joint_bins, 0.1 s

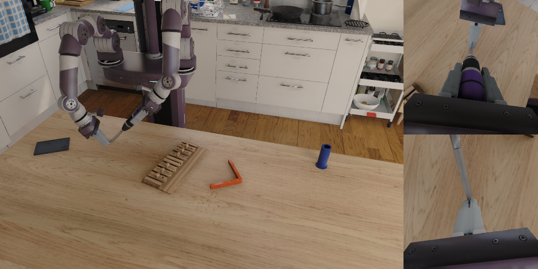R joints -6 46 28 76 41 45 42, 465 -45 82, -16 45 -88, 94 34 0, 2. L joints 8 7 50 100 79 45 31, 419 85 193, 24 -67 -71, -94 -34 0, 35. Torso joints 712. Base. Camera 1396 602 876, -79 -19 -58, -23 97 0

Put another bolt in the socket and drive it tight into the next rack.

128 129 127 127 127 129 129 1 128 128 128 128 128 128 128 70 128 128 128 128
